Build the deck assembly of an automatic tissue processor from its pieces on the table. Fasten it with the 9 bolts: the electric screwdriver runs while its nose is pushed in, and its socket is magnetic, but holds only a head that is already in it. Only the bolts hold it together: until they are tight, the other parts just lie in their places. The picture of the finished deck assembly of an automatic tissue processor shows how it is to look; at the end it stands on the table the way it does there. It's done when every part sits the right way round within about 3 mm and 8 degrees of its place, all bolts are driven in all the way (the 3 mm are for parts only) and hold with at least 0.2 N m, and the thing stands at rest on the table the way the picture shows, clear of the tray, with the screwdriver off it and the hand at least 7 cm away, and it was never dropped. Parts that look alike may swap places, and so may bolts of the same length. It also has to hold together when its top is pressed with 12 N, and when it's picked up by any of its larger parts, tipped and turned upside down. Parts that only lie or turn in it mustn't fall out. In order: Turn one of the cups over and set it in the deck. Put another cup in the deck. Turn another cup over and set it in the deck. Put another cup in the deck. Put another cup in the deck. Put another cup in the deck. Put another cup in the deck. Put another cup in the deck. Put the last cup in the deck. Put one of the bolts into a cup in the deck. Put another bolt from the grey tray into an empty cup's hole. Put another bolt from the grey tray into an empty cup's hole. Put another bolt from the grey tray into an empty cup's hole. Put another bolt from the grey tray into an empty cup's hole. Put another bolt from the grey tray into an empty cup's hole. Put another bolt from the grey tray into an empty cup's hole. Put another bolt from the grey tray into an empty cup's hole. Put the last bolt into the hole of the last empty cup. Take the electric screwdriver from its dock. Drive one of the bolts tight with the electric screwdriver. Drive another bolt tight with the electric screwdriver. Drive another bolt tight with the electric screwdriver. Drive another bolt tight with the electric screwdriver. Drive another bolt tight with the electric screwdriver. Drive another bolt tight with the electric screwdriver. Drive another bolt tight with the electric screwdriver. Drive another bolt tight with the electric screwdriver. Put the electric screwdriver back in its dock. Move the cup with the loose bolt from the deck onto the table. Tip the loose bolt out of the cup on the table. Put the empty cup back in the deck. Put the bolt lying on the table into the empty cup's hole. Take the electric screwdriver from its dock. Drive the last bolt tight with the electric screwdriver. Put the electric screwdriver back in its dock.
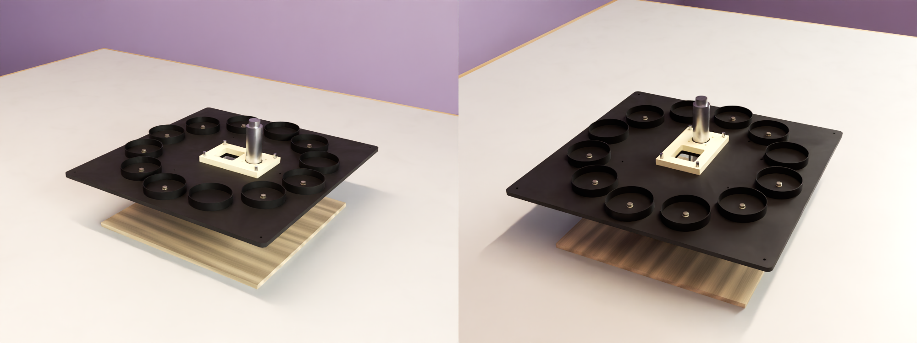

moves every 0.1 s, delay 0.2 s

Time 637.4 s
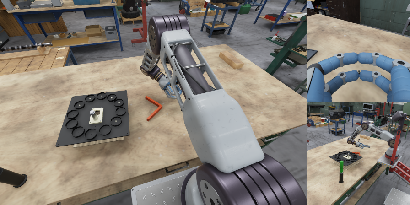C548 R538631383574538445440501420000t519493630i518506630m482508631r482492632e511541356 E484548

R454485494506494510500
R453490493506494510500
R453493491506494511500
R453495490506494512500
R453495489506494512500
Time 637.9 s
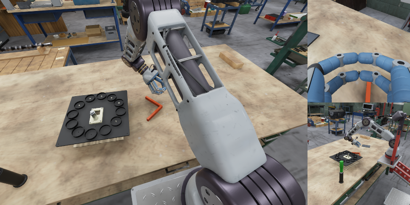C548 R514623381571557459450501414000t519493630i518506630m482508631r482492632e500525345 E484548

R452495489506494512500
R452497489506493512500
R452499489505493512500
R453499488504494512500
R453500488504494513500
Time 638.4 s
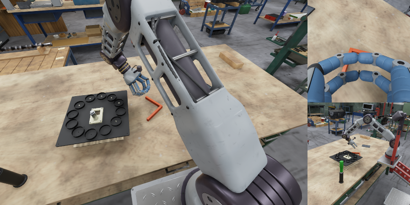C548 R488621376561575475461502408000t519493630i518506630m482508631r482492632e491514333 E484548

R453501489504494513500
R453502489504493513500
R453502488503493513500
R453502488503493513500
R453504488503494513500
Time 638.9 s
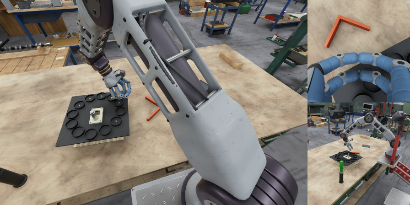C548 R462622371545588488472501404000t519493630i518506630m482508631r482492632e484509323 E484548

R453502488502494513500
R453500489502493513500
R453501488502493514500
R454502485501494514500
R455503484501494513500
